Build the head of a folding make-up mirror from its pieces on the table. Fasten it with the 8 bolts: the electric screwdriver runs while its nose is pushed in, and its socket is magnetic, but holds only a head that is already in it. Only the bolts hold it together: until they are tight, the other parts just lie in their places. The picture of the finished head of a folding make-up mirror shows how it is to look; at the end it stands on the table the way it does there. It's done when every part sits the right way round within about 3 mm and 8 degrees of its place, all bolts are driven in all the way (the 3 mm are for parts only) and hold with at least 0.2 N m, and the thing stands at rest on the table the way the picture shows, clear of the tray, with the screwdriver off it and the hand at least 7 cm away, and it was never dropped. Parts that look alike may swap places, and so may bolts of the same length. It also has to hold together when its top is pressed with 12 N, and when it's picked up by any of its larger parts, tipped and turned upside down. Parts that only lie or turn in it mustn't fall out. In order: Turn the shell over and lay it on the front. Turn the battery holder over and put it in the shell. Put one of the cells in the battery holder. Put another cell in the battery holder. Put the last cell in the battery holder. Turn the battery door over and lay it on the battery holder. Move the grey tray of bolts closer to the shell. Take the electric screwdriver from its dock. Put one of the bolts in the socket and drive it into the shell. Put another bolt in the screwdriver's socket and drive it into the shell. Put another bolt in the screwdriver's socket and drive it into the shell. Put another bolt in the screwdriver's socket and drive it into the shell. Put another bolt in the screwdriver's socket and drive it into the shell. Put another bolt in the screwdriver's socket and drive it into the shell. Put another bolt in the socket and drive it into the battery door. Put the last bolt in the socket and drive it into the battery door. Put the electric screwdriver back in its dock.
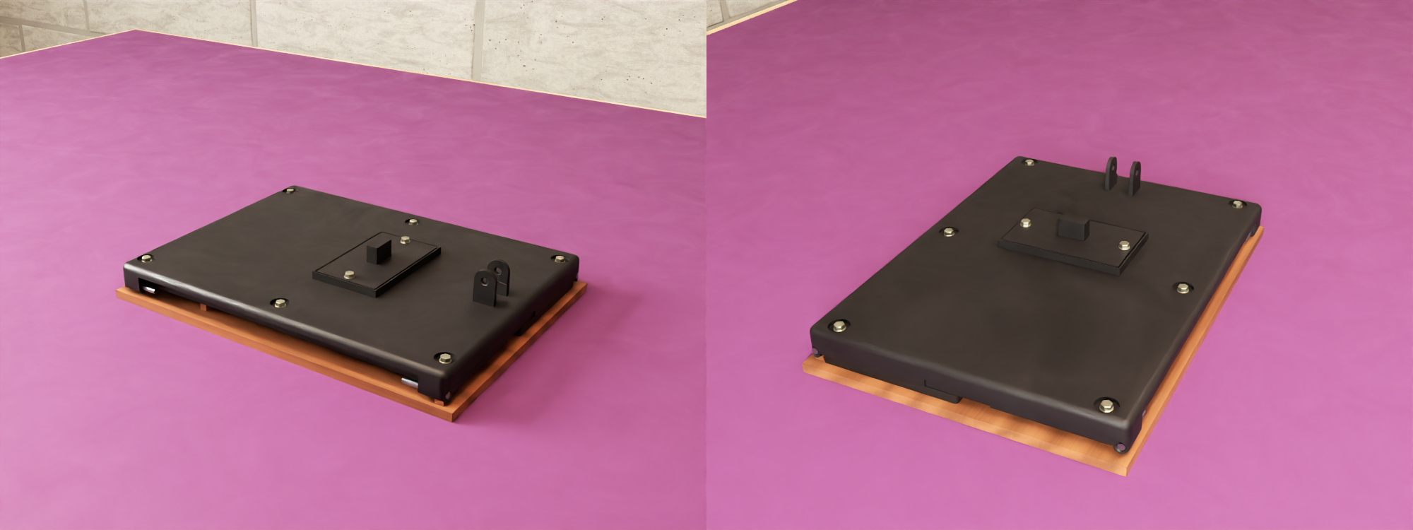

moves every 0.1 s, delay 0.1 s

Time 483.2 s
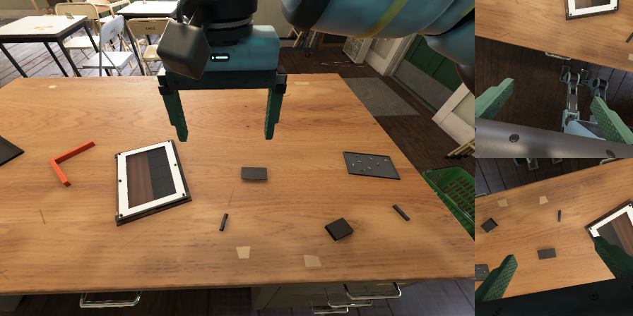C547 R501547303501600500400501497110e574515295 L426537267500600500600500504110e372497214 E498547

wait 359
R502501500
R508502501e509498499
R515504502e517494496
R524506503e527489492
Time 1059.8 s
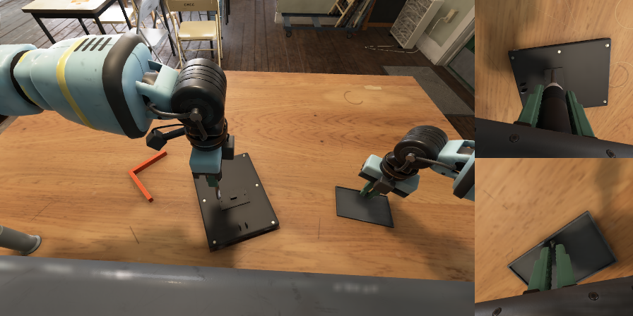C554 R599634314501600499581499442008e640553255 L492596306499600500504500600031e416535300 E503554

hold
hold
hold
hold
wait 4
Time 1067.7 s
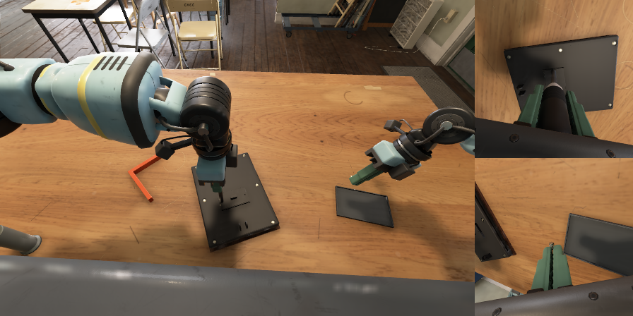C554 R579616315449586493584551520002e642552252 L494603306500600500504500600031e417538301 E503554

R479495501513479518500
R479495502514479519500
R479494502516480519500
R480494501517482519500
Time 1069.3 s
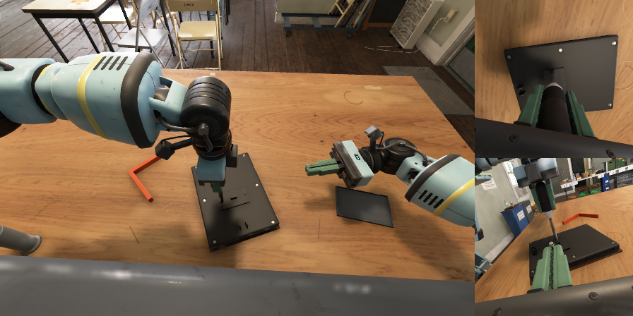C554 R547605316401508487487501599002e629581254 L494603306500600500504500600031e417538301 E503554

hold
hold
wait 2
L500501500500499500500
L500498500500497500500
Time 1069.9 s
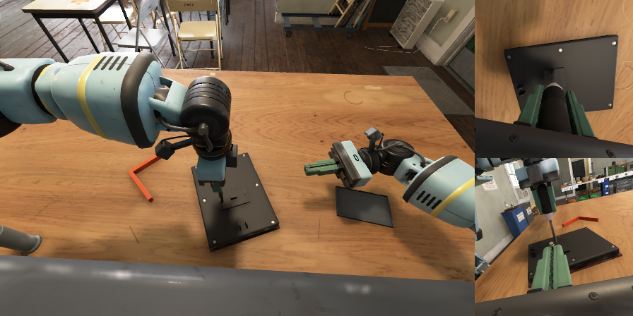C554 R547604316401508487487500599002e629581254 L494603306500600500503500600031e417538301 E503554

L500498500500495500500
L500497500500495500500
L501495500
L501493500
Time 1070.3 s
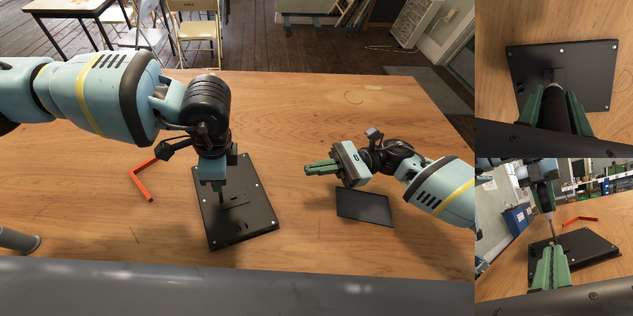C554 R547604316401508487487501599002e629581254 L494602306500600500497500600031e418537301 E503554

L500495500
L500498500
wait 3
L500498500
L500494500
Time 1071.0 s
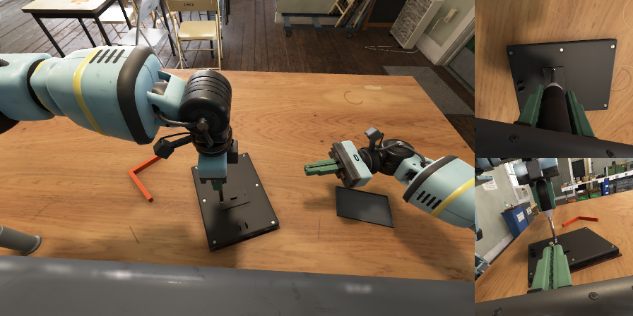C554 R547604316401508487487501599002e629581254 L494600306500600500497500600031e418537301 E503554

L500488500
L500482499
L503476500
L508472502
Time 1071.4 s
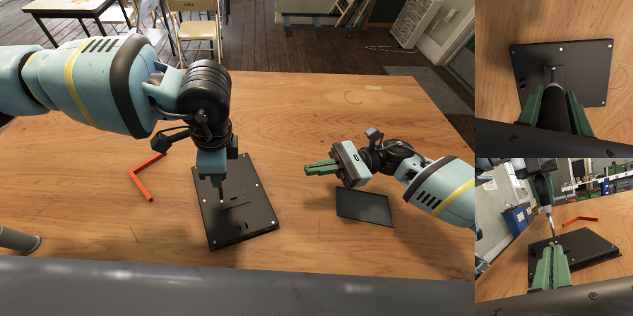C554 R547604316401508487487501599002e629581254 L494594306500600500497500600031e418533301 E503554

L516471504500501500500
L526473506500502500500
R500500500 L533474508500502500500
R499500500 L536476510500502500500e536485503
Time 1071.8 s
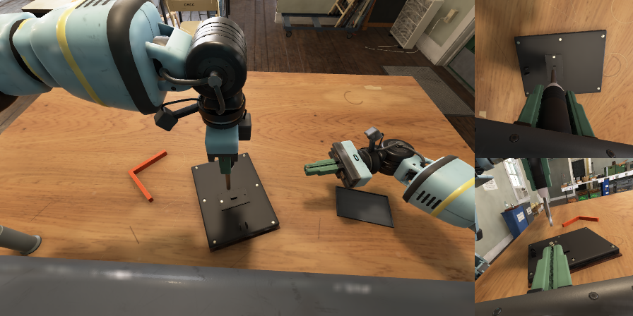C554 R547604316401508487487501599002e629581254 L503582308500600500499500600031e428527302 E503554

R495500500 L537478511500503500500
R491501499 L537480512
R486502498 L535484511500502499500
R481501498 L533488510501502499500
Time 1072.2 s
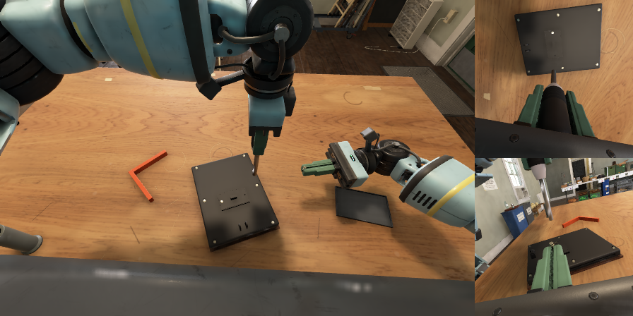C554 R544605316401508487487501599002e628582255 L519574314499600499502501600031e445523303 E503554

R479501498 L528495508
R480501498 L523500507
R484501498 L517502505
R490501498 L511502503
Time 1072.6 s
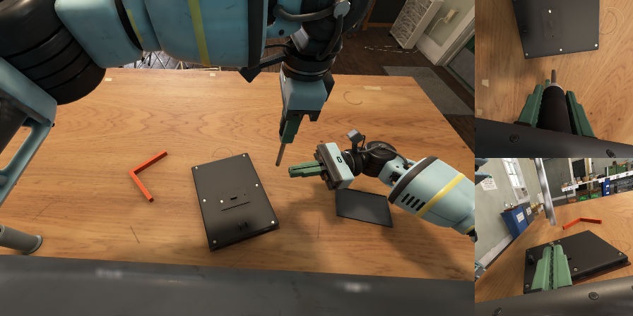C554 R535606315401508487487501599002e625584257 L531572317500600500504500600031e456523302 E503554

R495500499 L506501502
R498500500501499500500
R499500500
R500500500500500500500 L500499500
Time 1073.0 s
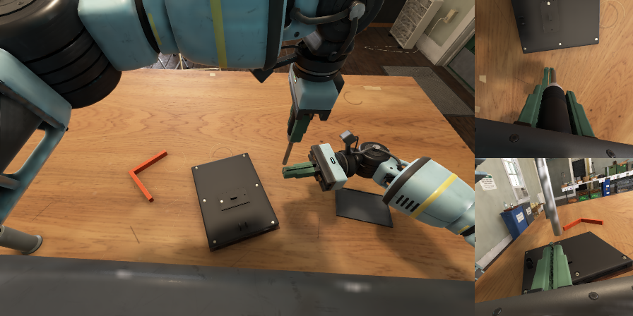C554 R533606315401508486486500599002e625585257 L533573318500600500504500600031e458524301 E503554

hold
hold
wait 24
L501501498
L501503495
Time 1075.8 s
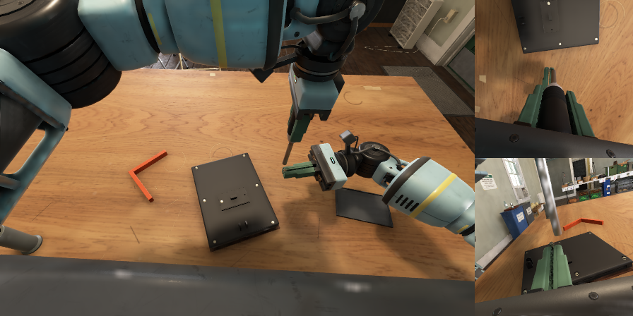C554 R533606315401508487487500599002e625585257 L533573318500600500504500600031e458524301 E503554

L501504494
L501504495
L501503496
L501502498
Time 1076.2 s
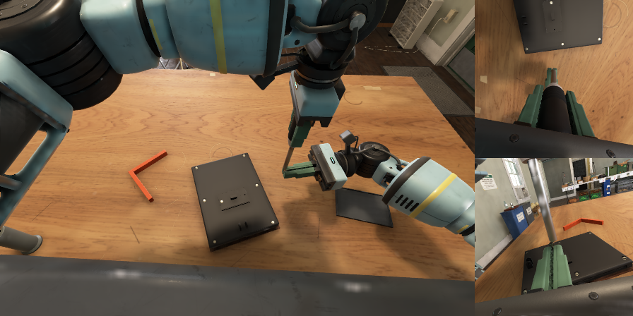C554 R533606315401508487487500599002e625585257 L534575315500600500504500600031e458525302 E503554

hold
L500501500
L500501499
hold
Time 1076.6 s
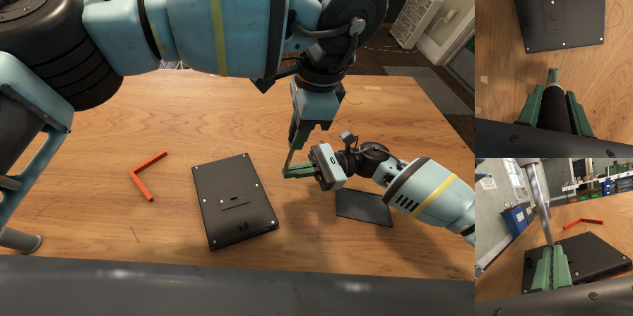C554 R534606315401508487487500599002e625585257 L534575315500600500504500600031e458525302 E503554

hold
L500501500
L501502500
L501503500
L501504500
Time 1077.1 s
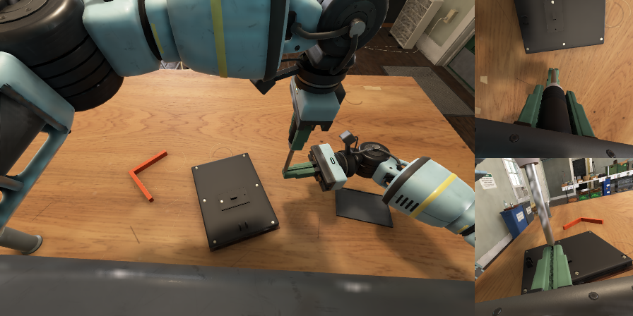C554 R534607315401508487487500599002e625585257 L534575315500600500504500600031e458525302 E503554

L500505500
L500506500
R499497500
L500505500
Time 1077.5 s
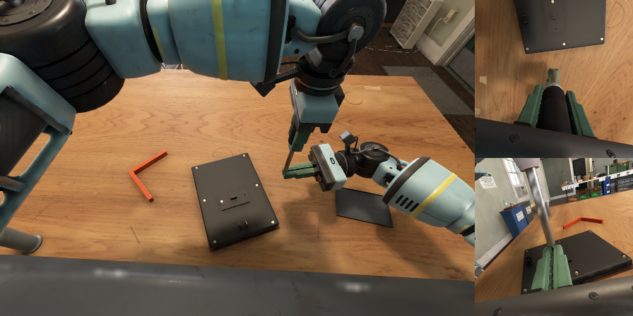C554 R534607315401509487487500599002e625585257 L534577315500600500504500600031e458525302 E503554

L499504500
hold
hold
L500503499
